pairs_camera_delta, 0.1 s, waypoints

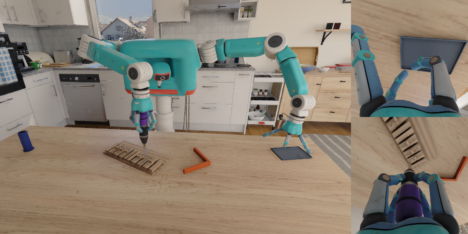R -127 41 744, -1 92 38, 95 12 -27, 29, tips 0 -21 123, 20 0 122, 0 22 122, -22 0 122. L 510 133 881, -11 91 41, 60 -26 75, 13, tips 0 13 111, 96 0 109, 0 -13 111, -95 0 110. Base. Camera 535, -2 -92 -40

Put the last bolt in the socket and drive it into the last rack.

R: position x=+0 y=-2 z=+0 rotation rx=-0.1 ry=+0.3 rz=-0.1 grip=-15 thumb thumb_x=-1 thumb_y=+17 thumb_z=-9 index index_x=-25 index_y=+10 index_z=-14 middle middle_x=-4 middle_y=-33 middle_z=-21 ring ring_x=+33 ring_y=+9 ring_z=-20 | L: position x=+11 y=+1 z=-2 rotation rx=+0.8 ry=-7.3 rz=-4.8 grip=+1 thumb thumb_x=+0 thumb_y=+0 thumb_z=+0 index index_x=+0 index_y=+0 index_z=+0 middle middle_x=+0 middle_y=+0 middle_z=+0 ring ring_x=-2 ring_y=+0 ring_z=-2 | base forward=+0 left=+0 turn_left=+0.0
